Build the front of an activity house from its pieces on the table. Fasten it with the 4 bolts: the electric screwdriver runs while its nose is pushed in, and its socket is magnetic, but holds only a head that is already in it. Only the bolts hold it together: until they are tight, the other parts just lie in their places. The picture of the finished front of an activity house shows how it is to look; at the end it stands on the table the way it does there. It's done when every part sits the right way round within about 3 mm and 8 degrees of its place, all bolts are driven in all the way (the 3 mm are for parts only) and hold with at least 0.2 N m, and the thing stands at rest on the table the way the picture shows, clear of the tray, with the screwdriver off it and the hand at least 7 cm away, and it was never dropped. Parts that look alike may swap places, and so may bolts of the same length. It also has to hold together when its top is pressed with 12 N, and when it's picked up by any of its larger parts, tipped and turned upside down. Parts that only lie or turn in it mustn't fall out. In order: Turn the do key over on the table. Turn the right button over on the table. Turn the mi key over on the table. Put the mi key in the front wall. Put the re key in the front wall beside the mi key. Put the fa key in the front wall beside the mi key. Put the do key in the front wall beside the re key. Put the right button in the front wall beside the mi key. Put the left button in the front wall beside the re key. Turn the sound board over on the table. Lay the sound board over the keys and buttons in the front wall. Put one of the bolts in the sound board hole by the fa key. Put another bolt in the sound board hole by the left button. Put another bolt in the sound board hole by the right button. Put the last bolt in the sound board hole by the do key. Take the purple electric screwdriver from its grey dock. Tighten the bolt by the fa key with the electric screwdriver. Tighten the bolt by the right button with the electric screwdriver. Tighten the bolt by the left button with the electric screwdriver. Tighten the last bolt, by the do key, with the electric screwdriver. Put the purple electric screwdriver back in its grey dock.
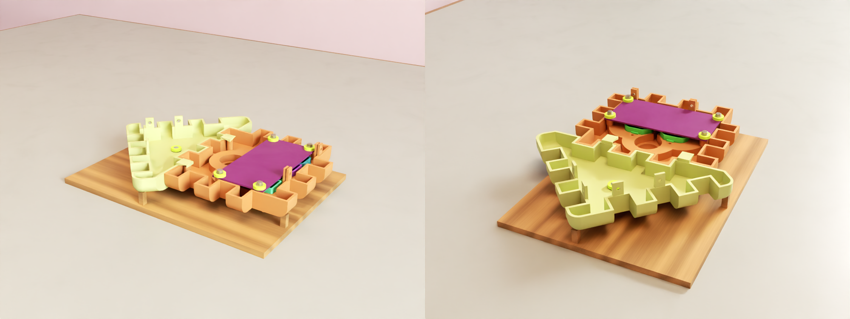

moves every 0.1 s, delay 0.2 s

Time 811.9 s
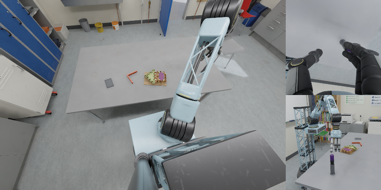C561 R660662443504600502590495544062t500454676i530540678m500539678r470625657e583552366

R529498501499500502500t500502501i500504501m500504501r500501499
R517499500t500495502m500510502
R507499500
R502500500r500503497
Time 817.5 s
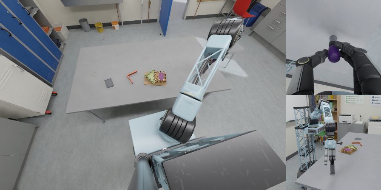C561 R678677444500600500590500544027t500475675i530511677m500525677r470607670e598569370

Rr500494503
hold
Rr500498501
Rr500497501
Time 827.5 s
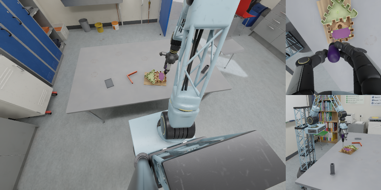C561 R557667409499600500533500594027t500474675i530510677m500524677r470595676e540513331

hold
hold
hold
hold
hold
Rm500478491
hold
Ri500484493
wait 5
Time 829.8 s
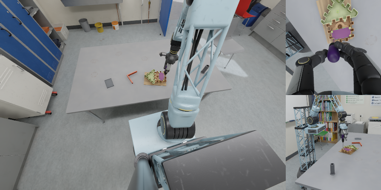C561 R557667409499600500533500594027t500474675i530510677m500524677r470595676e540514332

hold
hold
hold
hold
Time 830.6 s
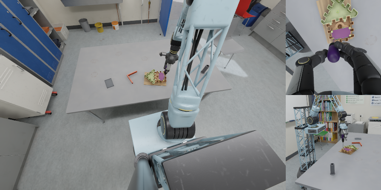C561 R557667409499600500533500594027t500474675i530510677m500524677r470595676e540514332

hold
hold
R500500500
R501501500
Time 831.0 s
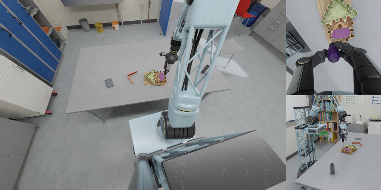C561 R557667409499600500533500594027t500474675i530510677m500524677r470595676e540514332

R501501500500503501500
R500500499500510501500
R499500499500517500500
R498500499500519499500
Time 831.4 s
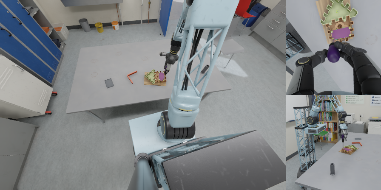C561 R557668409498600500539500592027t500474675i530510677m500524677r470595676e539514332

R499500498500519500500
R500500498500519500500
R500500498500519500500
R498500499500518500500i500485493
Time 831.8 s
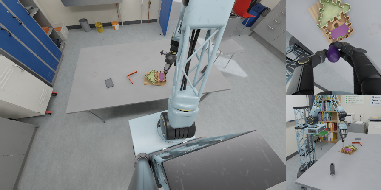C561 R557668408499600501564500577027t500474675i530510677m500524677r470595676e536514332

R499500499500518500500
R499500499499519500500
R499500499499519500500
R499500500500519499500
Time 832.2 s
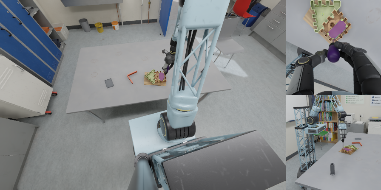C561 R556668408499600501583501556027t500474675i530510677m500524677r470595676e533514332

R499500500500519499500
R499499499500518500500
R499499499500518500500
R499499499500519500500
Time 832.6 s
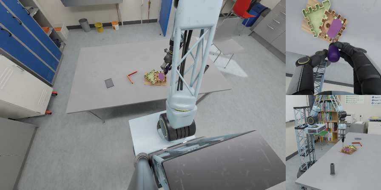C561 R556668408499600501596500530027t500474675i530510677m500524677r470595676e530514332

R499499500500516500500
hold
hold
hold
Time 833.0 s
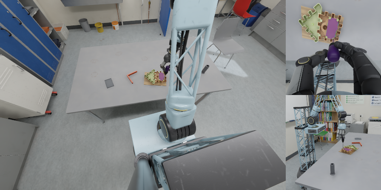C561 R556668408499600501600501509027t500474675i530510677m500524677r470595676e528515332

hold
hold
hold
hold
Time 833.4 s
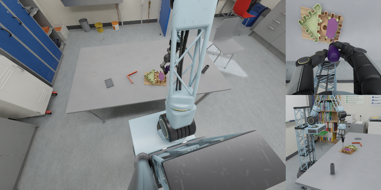C561 R556668408499600501600500509027t500474675i530510677m500524677r470595676e528515333

hold
R500499500500501500500
hold
hold
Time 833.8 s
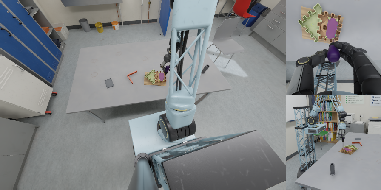C561 R556668408499600501600500508027t500474675i530510677m500524677r470595676e528515333

hold
hold
R500501499
R500503499
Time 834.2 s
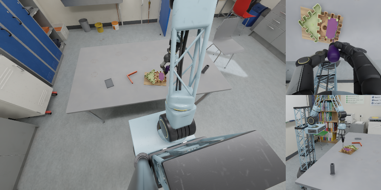C561 R556668408499600501600500508027t500474675i530510677m500524677r470595676e528515333

R501505499
R501505499500499500500
hold
hold
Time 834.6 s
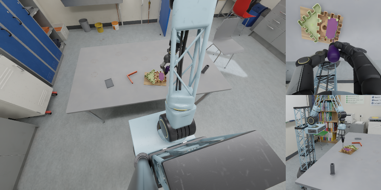C561 R556669408499600501600500509027t500474675i530510677m500524677r470595676e528515333

R500503499
R500504499
hold
hold
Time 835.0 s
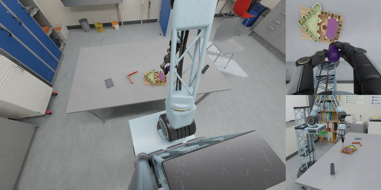C561 R556669407499600501600501509027t500474675i530510677m500524677r470595676e528515333

R500504500500500500500
hold
hold
hold
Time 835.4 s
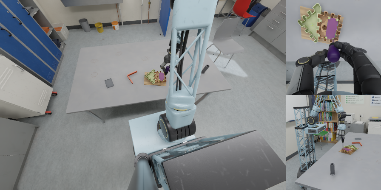C561 R556669407499600502600501509026t500474675i530510677m500524677r470595676e528515333

R500504500
hold
hold
hold
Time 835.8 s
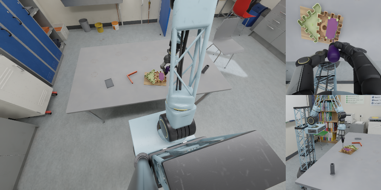C561 R556670408499600501600501509026t500474675i530510677m500524677r470595676e528515334

R499504499
hold
R500504500
hold
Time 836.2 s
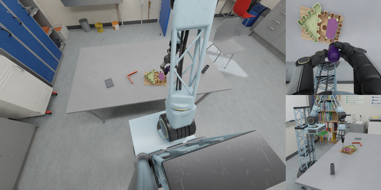C561 R556670407499600502600501509026t500474675i530510677m500524677r470595676e528515334

hold
hold
Ri500486494
R500504500
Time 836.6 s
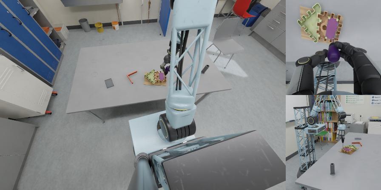C561 R556670408499600502600501509026t500474675i530510677m500524677r470595676e528515334

hold
hold
R499504499
hold
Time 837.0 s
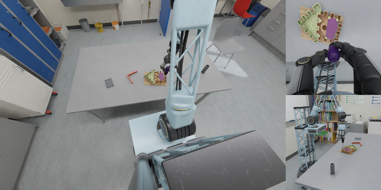C561 R556670408499600501600501509026t500474675i530510677m500524677r470595676e528515334

R500504500
hold
hold
hold
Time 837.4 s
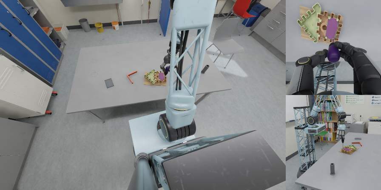C561 R556670408499600502600501509026t500475675i530509677m500524677r470595676e528515334

hold
hold
hold
hold
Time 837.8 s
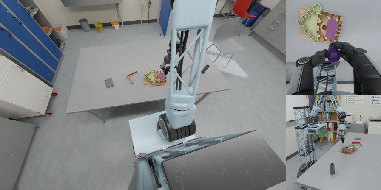C561 R556670408499600502600501509026t500475675i530510677m500524677r470595676e528515334

hold
hold
hold
hold
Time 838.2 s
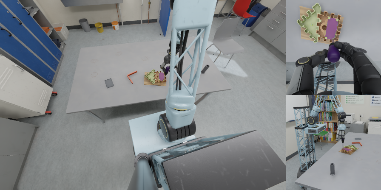C561 R556670408499600502600501509026t500475675i530510677m500524677r470595676e528515334

hold
hold
R496503500499500498500
R491503500499500495500
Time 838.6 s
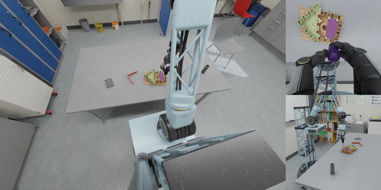C561 R556670408499600502600501509026t500475675i530510677m500524677r470595676e528515334

R486503501498500491500
R483502501497500489500
R481503502497500488500
R482504502498500488500
